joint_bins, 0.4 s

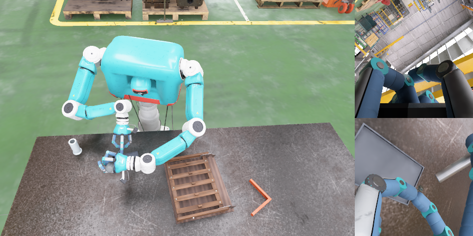R joints 60 19 -61 116 21 -104 153, 452 -10 103, 66 9 -74, 30 -94 15, 0, tips 0 -5 111, 76 0 121, 0 6 111, -75 0 122. L joints 63 25 -49 63 -34 39 14, 603 -48 205, 18 -98 0, 97 18 -18, 0, tips 0 0 113, 5 0 76, 0 -10 75, -8 0 75. Torso joints 370. Base. Camera 1047 340 1105, -65 -8 -76, -18 98 4

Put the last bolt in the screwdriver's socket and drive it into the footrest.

132 128 134 121 133 131 122 0 128 128 128 128 128 128 128 128 128 128 128 128 128 128 128 128 128 128 128 1 128 128 128 128 128 128 128 128 128 128 128 128 128 128 128 128
